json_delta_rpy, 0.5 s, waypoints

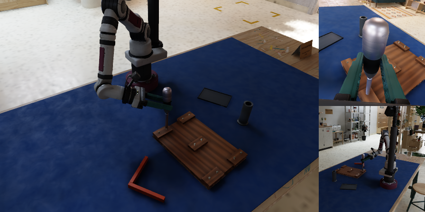R 369 -95 158, 48 81 -32, 86 -51 1, 29. Camera 923 -510 741, -63 42 -65, 55 83 1

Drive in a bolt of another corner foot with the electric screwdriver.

{"arm": {"position": {"x": -0.4, "y": 0.2, "z": -1.6}, "rotation": {"roll": -0.2, "pitch": 0.3, "yaw": 0.1}, "grip": 0.00}}
